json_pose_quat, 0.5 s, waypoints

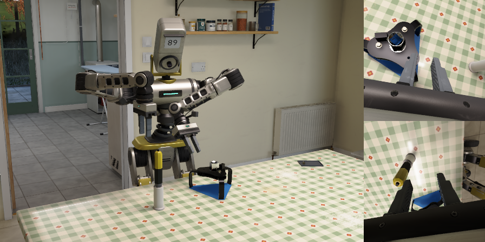R 472 -226 297, 0 0 -100, -98 -21 0, 45. L 409 10 182, 65 18 -74, 29 -96 1, 26. Base. Camera 1985 -624 703, -92 33 -23, 34 94 0
{"right": {"position": [0.472, -0.226, 0.297], "rotation": [0.001, -0.778, 0.628, 0.002], "gripper": 0.045}, "left": {"position": [0.409, 0.010, 0.182], "rotation": [0.046, -0.922, -0.139, -0.357], "gripper": 0.026}, "base": [0.000, 0.000, 0.000]}

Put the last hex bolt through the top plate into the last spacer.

{"right": {"position": [0.535, -0.195, 0.280], "rotation": [0.000, -0.720, 0.694, 0.000], "gripper": 0.050}, "left": {"position": [0.393, 0.092, 0.167], "rotation": [0.119, -0.855, -0.439, -0.247]}}
